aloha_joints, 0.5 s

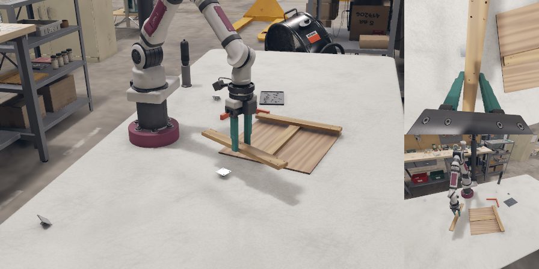R joints 29 32 103 -14 52 -10, 351 -200 867, 0 -1 -100, 54 84 -1, 34. Camera 624 -1317 1419, -30 86 -41, 95 31 -4
[0.511, 0.561, 1.803, -0.252, 0.903, -0.175, 0.43]

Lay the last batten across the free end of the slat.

[0.304, 0.621, 1.810, -0.220, 0.828, -0.269, 0.00]
